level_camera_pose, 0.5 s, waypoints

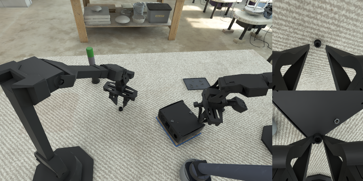R 300 534 348, 0 100 1, 13 -1 99, 20. L -48 579 452, -1 100 0, -93 0 38, 36. Camera 625, 3 73 68, 100 -5 0
R575634337500600501513499599020 L488645363499600500407500538036

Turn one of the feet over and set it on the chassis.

R575635337499600501512499599016
